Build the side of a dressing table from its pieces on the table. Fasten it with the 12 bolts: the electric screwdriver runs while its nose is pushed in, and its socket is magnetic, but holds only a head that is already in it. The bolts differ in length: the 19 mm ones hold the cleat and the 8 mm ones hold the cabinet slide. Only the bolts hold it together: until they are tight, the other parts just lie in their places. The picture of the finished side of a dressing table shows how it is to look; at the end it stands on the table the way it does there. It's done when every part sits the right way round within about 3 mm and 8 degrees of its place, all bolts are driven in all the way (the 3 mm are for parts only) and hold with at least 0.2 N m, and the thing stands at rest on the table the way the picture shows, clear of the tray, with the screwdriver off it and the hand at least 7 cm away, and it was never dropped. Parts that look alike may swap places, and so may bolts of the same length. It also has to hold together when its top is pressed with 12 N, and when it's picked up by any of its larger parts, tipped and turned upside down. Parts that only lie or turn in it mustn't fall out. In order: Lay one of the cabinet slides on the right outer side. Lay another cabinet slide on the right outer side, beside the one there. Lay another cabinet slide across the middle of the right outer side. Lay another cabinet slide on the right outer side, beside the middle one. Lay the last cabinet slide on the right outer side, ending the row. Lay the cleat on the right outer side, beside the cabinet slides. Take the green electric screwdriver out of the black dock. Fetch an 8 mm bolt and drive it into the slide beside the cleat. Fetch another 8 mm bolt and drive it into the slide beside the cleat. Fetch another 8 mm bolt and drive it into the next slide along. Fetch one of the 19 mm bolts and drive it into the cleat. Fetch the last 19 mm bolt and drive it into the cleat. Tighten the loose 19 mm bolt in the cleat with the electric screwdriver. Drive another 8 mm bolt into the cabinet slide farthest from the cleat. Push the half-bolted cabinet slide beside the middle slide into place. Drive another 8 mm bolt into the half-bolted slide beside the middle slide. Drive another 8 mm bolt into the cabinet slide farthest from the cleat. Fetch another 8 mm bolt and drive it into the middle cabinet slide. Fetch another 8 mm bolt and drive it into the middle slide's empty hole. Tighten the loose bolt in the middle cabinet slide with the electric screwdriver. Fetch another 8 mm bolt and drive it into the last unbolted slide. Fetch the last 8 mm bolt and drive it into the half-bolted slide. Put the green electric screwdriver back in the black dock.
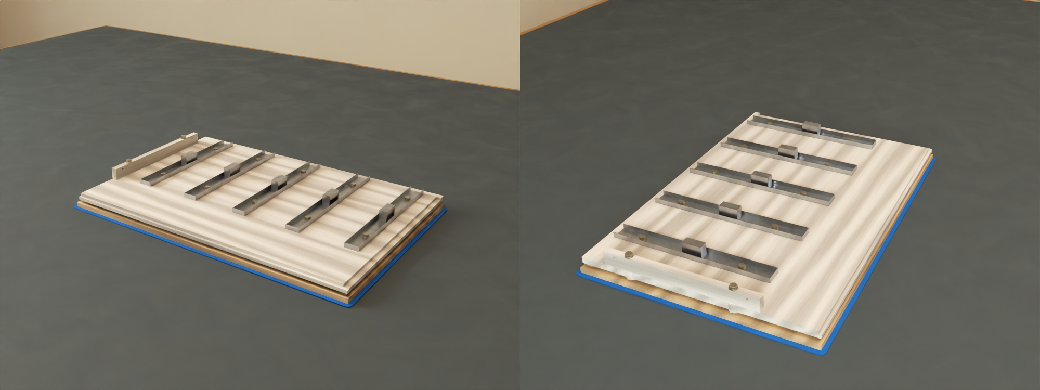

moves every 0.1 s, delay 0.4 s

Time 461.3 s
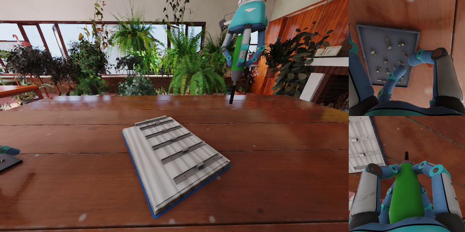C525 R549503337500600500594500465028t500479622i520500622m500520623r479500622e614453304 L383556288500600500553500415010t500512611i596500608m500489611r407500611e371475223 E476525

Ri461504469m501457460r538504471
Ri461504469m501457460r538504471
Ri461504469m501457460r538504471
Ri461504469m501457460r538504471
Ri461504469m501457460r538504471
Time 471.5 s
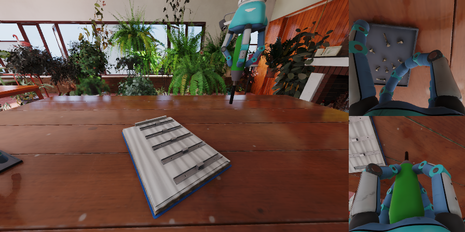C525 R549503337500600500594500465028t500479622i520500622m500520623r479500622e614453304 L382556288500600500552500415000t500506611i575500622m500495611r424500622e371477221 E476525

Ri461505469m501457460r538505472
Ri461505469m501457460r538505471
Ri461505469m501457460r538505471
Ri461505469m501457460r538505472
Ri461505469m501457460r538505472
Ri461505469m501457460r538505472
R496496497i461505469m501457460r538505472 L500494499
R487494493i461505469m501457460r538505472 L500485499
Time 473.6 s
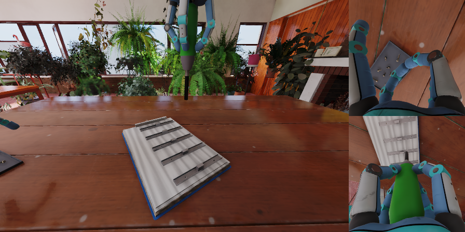C525 R508493319500600501594500465027t500479622i520500622m500520623r479500622e580448317 L398542290531594514588477458000t500506611i575500622m500495611r424500622e368474214 E476525

R461487481501500500500i461505469m501457459r538505471 L526492502490477478500
R468488485i461505469m501457459r538505471 L527492502489479478500
R477494489i461505469m501457460r538505472 L527495501488480477500
R485494493i461505469m501457460r538505472 L526493503487481476500
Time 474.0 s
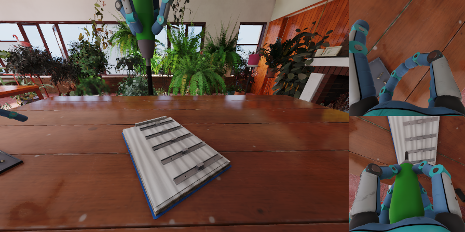C525 R487487309500600501594500465027t500479622i520500622m500520622r479500622e558443315 L410538291552583522585448495000t500506611i575500622m500495611r424500622e367476211 E476525

Ri461505469m501457460r538505472 L527492503486483476500
Ri461505469m501457460r538505472 L527492502485485476500
Ri461505469m501457460r538505472 L527492502484486475500
Ri461505469m501457460r538505472 L526492502484488475500
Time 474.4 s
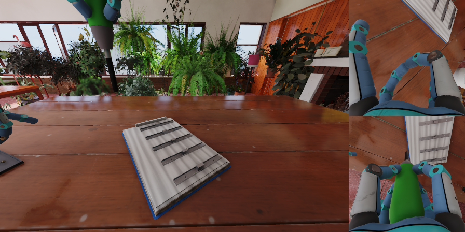C525 R472484303500600502594500465027t500479622i520500622m500520622r479500622e543440310 L422536293569566530559425531000t500506611i575500622m500495611r424500622e367480210 E476525

Ri461505469m501457460r538505472 L526493502483489475500
R500497499i461505469m501457460r538505472 L527492502482491474500
Ri461505469m501457460r538505472 L527492502482493474500
Ri461505469m501457460r538505472 L526493502482494475500
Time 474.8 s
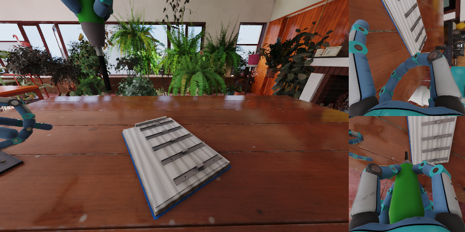C525 R470484302500600502594501465027t500479622i520500622m500520622r479500622e542440310 L434532295582545535518422559000t500505611i575500622m500495611r424500622e367487210 E476525

Ri461505469m501457460r538505472 L526494502482496475500
Ri461505469m501457460r538505472 L525494503484497478500
Ri461505469m501457460r538505472 L523495504488499484500
Ri461505469m501457460r538505472 L523496505493500490500
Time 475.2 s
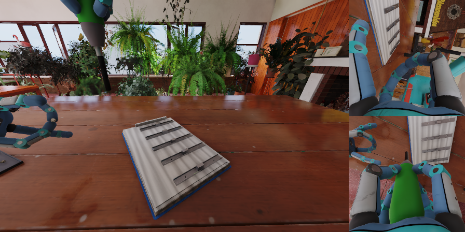C525 R470484302500600502594501465027t500479622i520500622m500520622r479500622e541440309 L446529296590522538481441579000t500505611i575500622m500495611r424500622e370497212 E476525

Ri461505469m501457460r538505472 L524497507
Ri461505469m501457460r538505472 L524496508
Ri461505469m501457460r538505472 L520497508500500500500
Ri461505469m501457460r538505472 L514498505
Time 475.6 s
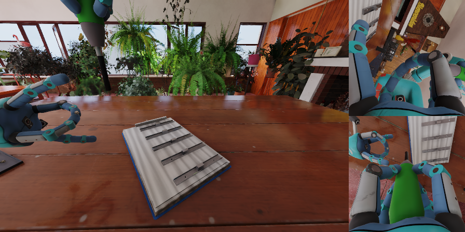C525 R470484302500600502594501465027t500479622i520500622m500520622r479500622e541440309 L457526298592501539463471588000t500505611i575500622m500495611r424500622e375507215 E476525

Ri461505469m501457460r538505472 L507498502
Ri461505469m501457460r538505472
Ri461505469m501457460r538505472
Ri461505469m501457460r538505472
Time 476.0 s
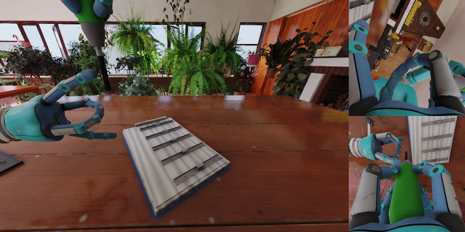C525 R470484302500600502594501465027t500479622i520500622m500520622r479500622e541440309 L467526302592499539461476589000t500505611i575500622m500495611r424500622e380510221 E476525

Ri461505469m501457460r538505472
Ri461505469m501457460r538505472 Lt500494495
Ri461505469m501457460r538505472
Ri461505469m501457460r538505472
Ri461505469m501457460r538505472
Ri461505469m501457460r538505472
Ri461505469m501457460r538505472
Ri461505469m501457460r538505472
Ri461505469m501457460r538505472
Ri461505469m501457460r538505472
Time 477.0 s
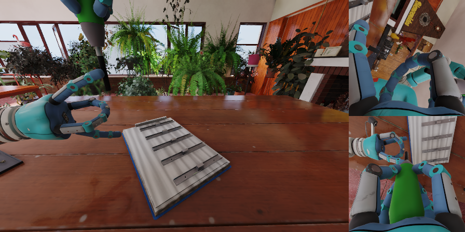C525 R470484302500600502594501465027t500479622i520500622m500520622r479500622e541440309 L468526302592499539461476589000t500506611i575500622m500495611r424500622e380511222 E476525

Ri461505469m501457460r538505472
Ri461505469m501457460r538505472
Ri461505469m501457460r538505472
Ri461505469m501457460r538505472
Ri461505469m501457460r538505472
Ri461505469m501457460r538505472
Ri461505469m501457460r538505472
Ri461505469m501457460r538505472
Ri461505469m501457460r538505472
Ri461505469m501457460r538505472
Ri461505469m501457460r538505472
Ri461505469m501457460r538505472
Ri461505469m501457460r538505472
Ri461505469m501457460r538505472
Ri461505469m501457460r538505472
Ri461505469m501457460r538505472
Ri461505469m501457460r538505472
Ri461505469m501457460r538505472
Ri461505469m501457460r538505472
Ri461505469m501457460r537505472 Lm500511491
Ri461505469m501457460r537505472
Ri461505469m501457460r537505472
Ri461505469m501457460r538505472
Ri461505469m501457460r537505472
Ri461505469m501457460r537505472
Ri461505469m501457460r537505472
Ri461505469m501457460r537505472
Ri461505469m501457460r537505472
R501498499500501500500i461505469m501457460r537505472 L501497499
R501497499500503500500i461505469m501457460r537505472 L501493499
R501497499500504500500i461505469m501457460r537506472 L500489499
R500497499500503500500i461505469m501457460r537506472 L500488499
Ri461505469m501457460r537506472 L500489499
Ri461505469m501457460r537506472
Ri461505469m501457460r537506472 L501497500
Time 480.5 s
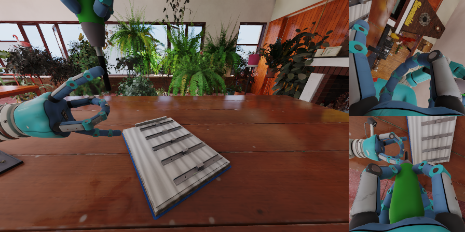C525 R470484302500600502593500462027t500479622i520500622m500520622r479500622e542440309 L468524302592499539461475589000t500506611i575500622m500495611r424500622e380510222 E476525

Ri461505469m501457460r537506472
Ri461505469m501457460r537506472
Ri461505469m501457460r537506472
Ri461505469m501457460r537506472
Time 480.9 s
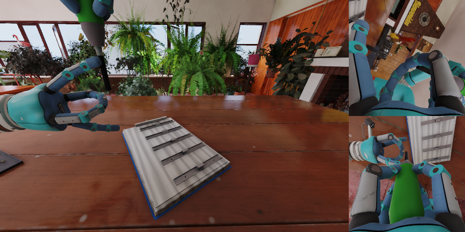C525 R470484302500600501592500460027t500479622i520500622m500520622r479500622e541440309 L468521303592499540461476589000t500506611i575500622m500495611r424500622e379508222 E476525

Ri461505469m501457460r537506472
Ri461505469m501457460r537506472
Ri461505469m501457460r537506472
Ri461505469m501457460r537506472
Ri461505469m501457460r537506472
Ri461505469m501457460r537506472
Ri461505469m501457460r537506472
Ri461505469m501457460r537506472
Ri461505469m501457460r537506472
Ri461505469m501457460r537506472
Ri461505469m501457460r537506472
Ri461505469m501457460r537506472
Ri461505469m501457460r537506472
Ri461505469m501457460r537506472
Ri461505469m501457460r537506472
Ri461505469m501457460r537506472
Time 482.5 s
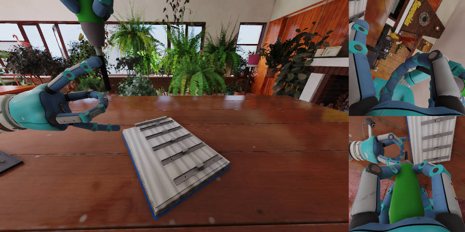C525 R470484302500600501592500460027t500479622i520500622m500520622r479500622e541440309 L468521303592499539461476589000t500506611i575500622m500495611r424500622e379508223 E476525

Ri461505469m501457460r537506472
Ri461505469m501457460r537506472
Ri461505469m501457460r537506472
Ri461505469m501457460r537506472
Ri461505469m501457460r537506472
Ri461505469m501457460r537506472
Ri461505469m501457460r537506472
Ri461505469m501457460r537506472
Ri461505469m501457460r537506472
Ri461505469m501457460r537506472
Ri461505469m501457460r537506472
Ri461505469m501457460r537506472
Ri461505469m501457460r537506472
Ri461505469m501457460r537506472
Ri461505469m501457460r537506472
Ri461505469m501457460r537506472
Ri461505469m501457460r537506472
Ri461505469m501457460r537506472
Ri461505469m501457460r537506472
Ri461505469m501457460r537506472
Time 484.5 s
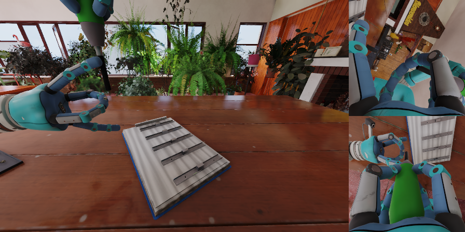C525 R470484302500600501592500460027t500479622i520500622m500520622r479500622e541440309 L468521303592499539461476589000t500506611i575500622m500495611r424500622e379508223 E476525

Ri461505469m501457460r537506472 L501498499
Ri461505469m501457460r537506472 L503495499
Ri461505469m501457460r537506472 L506492500
Ri461505469m501457460r537506472 L506492500
Ri461505469m501457460r537506472 L505493500
Ri461505469m501457460r537506472 L503493500
Ri461505469m501457460r537506472 L501493500
Ri461505469m501457460r537506472
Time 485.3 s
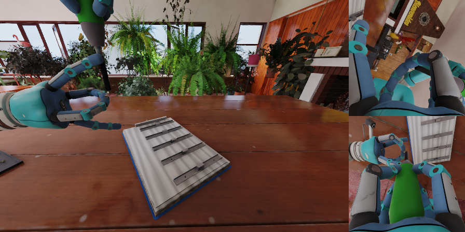C525 R470484302500600501592500460027t500479622i520500622m500520622r479500622e541440309 L469519303592499539461475589000t500506611i575500622m500495611r424500622e379507223 E476525

Ri461505469m501457461r537506472
Ri461505469m501457460r537506472 L500497500
Ri461505469m501457460r537506472
Ri461505469m501457460r537506472
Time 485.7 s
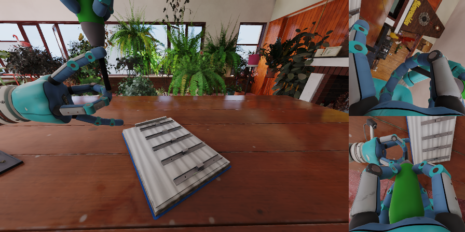C525 R470484302500600501592500460027t500479622i520500622m500520622r479500622e541440309 L471517303592499539461476589000t500506611i575500622m500495611r424500622e379506224 E476525

Ri461505469m501457460r537506472 L500497499
Ri461505469m501457460r537506472
Ri461505469m501457460r537506472
Ri461505469m501457460r537506472
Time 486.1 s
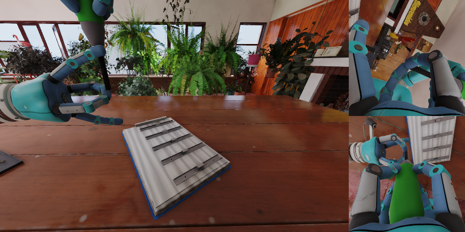C525 R470483302500600502592500460027t500479622i520500622m500520622r479500622e541440309 L471517304592499539461476589000t500505611i575500622m500495611r424500622e379506225 E476525

Ri461505469m502457460r537506472
Ri461505469m502457460r537506472 L501498499
Ri461505469m502457460r537506472
Ri461505469m502457460r537506472
Ri461506469m502457460r537506472
Ri461506469m502457460r537506472
Ri461506469m502457460r537506472
Ri461506469m502457460r537506472 Lt500495496m500510491
Ri461506469m502457460r537506472 Lt500496498m500508494
Ri461506469m502457460r537506472 L501498498t500498498m500506495
Ri460506469m502457460r537506472 L501498497t500498499i502500499m500505496r499500499
Ri460506469m502457461r537506472 Lt500499499i505500498m500504497r496500498
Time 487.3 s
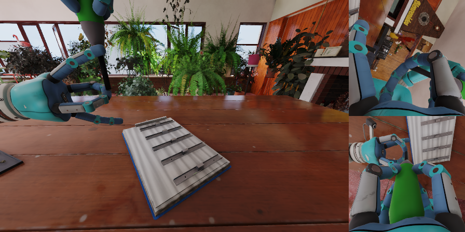C525 R470483302500600502592501460027t500479622i520500622m500520622r479500622e541440309 L471517303592499539461476589000t500506611i575500622m500495611r424500622e379506225 E476525

Ri461506469m502457461r537506472 L501498498i507500497m500503497r493500496
Ri461506469m502457460r537506472 Li508500496r492500495
Ri461506469m502457460r537506472 Lt500499500i508500496m500502498r492500495
Ri461506469m502457461r537506472 L500498499i507500496r493500496
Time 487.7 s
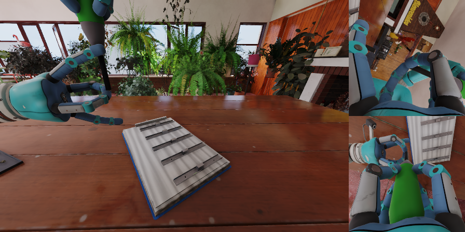C525 R470484302500600502592500460027t500479622i520500622m500520622r479500622e541440309 L471516303592499540461476589000t500506611i576500621m500495611r424500622e379506224 E476525

Ri461506469m502457461r537506472 Li505500496m500502499r494500496
Ri461506469m502457461r537506472 Li505500496m500501499r496500497
Ri461506469m502457461r537506472 L501500499t500499499i505500496r497500498
Ri461506469m502457460r537506472 L501502499m500500501
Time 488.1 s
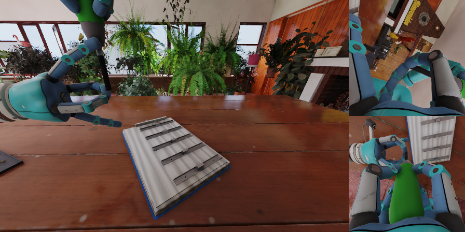C525 R470484302500600501592500460027t500479622i520500622m500520622r479500622e541440309 L471516303592499539461476589000t500506611i586500616m500495611r415500616e379506224 E476525

Ri461506469m502457460r537506472 L501503499r498500499
Ri461506469m502457461r537506472 L500503500
Ri461506469m502458461r537506472 L500505500r498500498
Ri461506469m502457460r537506472 L500507500i501500499
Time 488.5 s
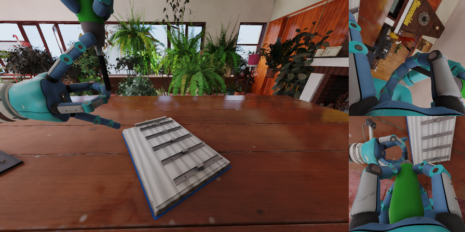C525 R470484302500600501592500460027t500479622i520500622m500520622r479500622e541440309 L471517303592499539461476589000t500506611i591500613m500496610r409500613e379506224 E476525

Ri461506469m502457460r537506472 L500505500
Ri461506469m502457460r537506472 L501497499
Ri461506469m502457460r537506472
Ri461506469m502457460r537506472
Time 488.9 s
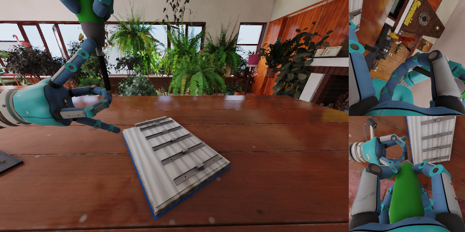C525 R470484302500600501592500460027t500479622i520500622m500520622r479500622e541440309 L471519303592499539461476589000t500506611i594500611m500495611r408500612e380507224 E476525

Ri461506469m502457460r537506472 L500499499
Ri461506469m502457460r537506472
Ri461506469m502457460r537506472 Lr496500497
Ri461506469m502457460r537506472
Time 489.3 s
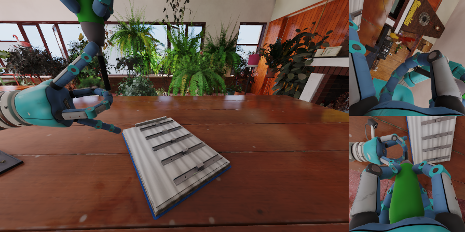C525 R470484302500600501592500461027t500479622i520500622m500520622r479500622e541440309 L471519303592499539461476589000t500506611i592500612m500495611r409500613e380508224 E476525

Ri461506469m502457460r537506472 L500500499
Ri461506469m502457460r537506472 L500501500
Ri461506469m502457460r537506472
Ri461506469m502457460r537506472 L501499499
Ri461506469m502457460r537506472
Ri461506469m502457460r537506472
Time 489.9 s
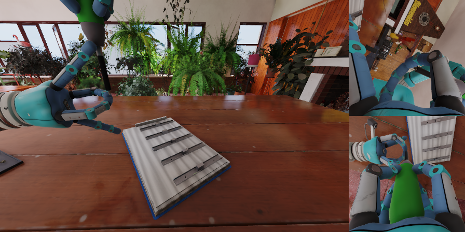C525 R470484302500600501592500460027t500479622i520500622m500520622r479500622e541440309 L470520303592499540461476589000t500506611i592500612m500495611r406500611e380508224 E476525

Ri461506469m502457460r537506472
Ri461506469m502457460r537506472
Ri461506469m502457460r537506472
Ri461506469m502457460r537506472
Ri461506469m502457460r537506472
Ri461506469m502457460r537506472
Ri461506469m502457460r537506472
Ri461506469m502457460r537506472
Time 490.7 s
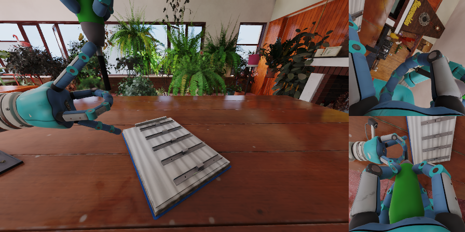C525 R470484302500600501592500460027t500479622i520500622m500520622r479500622e541440309 L471520303592499539461476589000t500506611i592500612m500495611r406500611e380508224 E476525

Ri461506469m502457460r537506472
Ri461506469m502457460r537506472
Ri461506469m502457460r537506472
Ri461506469m502457460r537506472
Ri461506469m502457460r537506472
Ri461506469m502457460r537506472 L499499498i503500498
Ri461506469m502457460r537506472 L491499495t500501500i503500497m500499500r499500499
Ri461506469m502457460r537506472 L481499491t500504500m500495500r498500498
Ri461506469m502457460r537506472 L470500487501500502500t500506500i502500498m500493500
R501498500i461506469m502457460r537506472 L463502486503500506500i502500498r497500497
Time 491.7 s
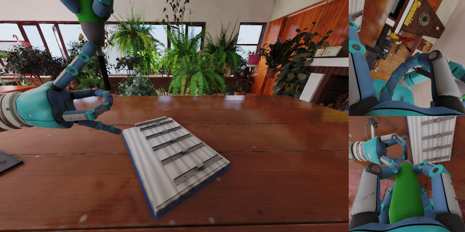C525 R470484302500600501592500460027t500479622i520500622m500520622r479500622e541440309 L471520303592499539461476589000t500506611i592500612m500495611r406500611e380508224 E476525

R502502506i461506469m502457460r537506472 L462504488506501516500
R504507515i461506469m502457460r537506472 L464506491510503526500
R506513525500499500500i461506469m502457460r537506472 L466508494511505529500
R507517532i461506469m502457460r537506472 L467509495511506530500
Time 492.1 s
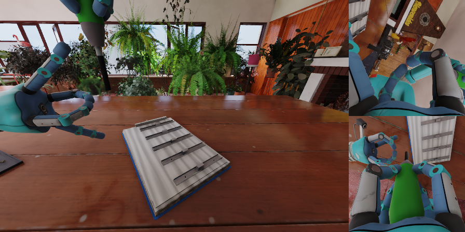C525 R470484302500600501592500461027t500479622i520500622m500520622r479500622e541440309 L460521299592501540462474589006t500510611i595500609m500491611r406500611e376506218 E476525

R508519536500499500500i461506469m502457460r537506472 L467509495510507529500
R509520538500498500500i461506469m502457460r537506472 L467509495509510529500
R509520538i461506469m502457460r537506472 L467509496508512529500
R508519537i461506469m502457460r537506472 L467509495508513528500e501472503
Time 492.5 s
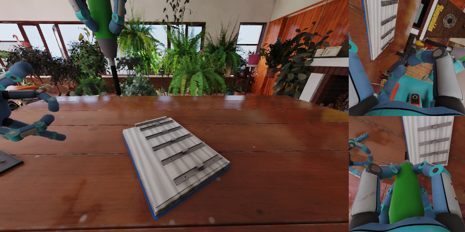C525 R472489311500600501592500461027t500479622i520500622m500520622r479500622e543443311 L444525296588529537481450584010t500512611i596500608m500488611r406500611e369492213 E476525

R507516533501499501500i461506469m502457460r537506472 L466510495507514528500
R505513526501498501500i461506469m502457460r537506472 L467510495505516528500
R505511519i461506469m502457460r537506472 L468511494503517527500
R503504512i461506469m502457460r537506472 L467510495503518526500
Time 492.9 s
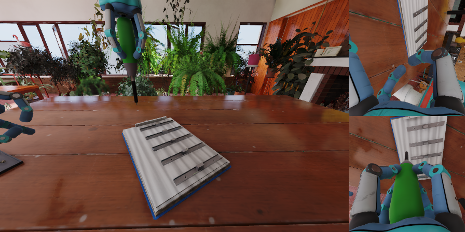C525 R475499328501600501593500463027t500479622i520500622m500520622r479500622e546450315 L429531294573561531519438576010t500512611i596500608m500488611r406500611e367477212 E476525

R502500505i461506469m502457460r537506472 L467510494501519525500
Ri461506469m502457460r537506472 L468510494499520525500
Ri461506469m502457460r537506472 L468510495497521524500
Ri461506469m502457460r537506472 L468510496496521523500
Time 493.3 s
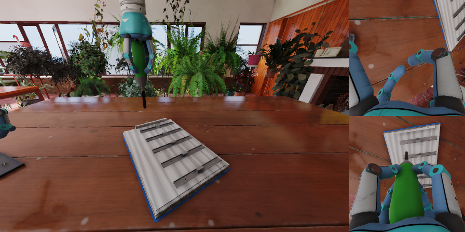C525 R475505343500600501594500465027t500479622i520500622m500520622r479500622e545454321 L412537295549584521560449562010t500512611i596500608m500488611r406500611e367468217 E476525

Ri461506469m502457460r537506472 L473511497495520521500
Ri461506469m502457460r537506472 L479513497495517517500
Ri461506469m502457460r537506472 L486519497497510510500
Ri461506469m502457460r537506472 L493525497
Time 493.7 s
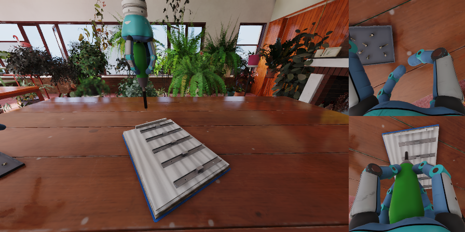C525 R475505344500600501594501465027t500479622i520500622m500520622r479500622e545454321 L396542292520598508590479539010t500512611i596500608m500488611r406500611e369464221 E476525

Ri461506469m502457460r537506472 L498523498500501501500e503510507
Ri461506469m502457460r537506472e500504500 L501516499
Ri461506469m502457460r537506472 L501507500e501505503
Ri461506469m502457461r537506473
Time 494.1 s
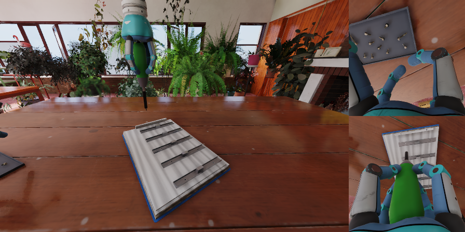C525 R475505344500600501594501465027t500479622i520500622m500520622r479500622e545454321 L387550291500600500598500520010t500512611i596500608m500488611r406500611e372465227 E476525

Ri461506469m502457461r537506473 L500496500
Ri461506469m502457460r537506472
Ri461506469m502457460r537506472
Ri461506469m502457460r537506472
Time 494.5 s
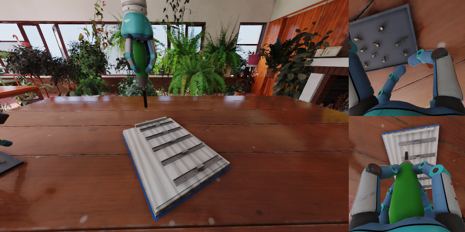C525 R478507340500600501593501464027t500479622i520500622m500520622r479500622e547457317 L388558288499600500598501518010t500512611i596500608m500488611r406500611e373471226 E476525

Ri461506469m502457461r537506473
Ri461506469m502457461r537506473
Ri461506469m502457460r537506472
Ri461506469m502457460r537506472
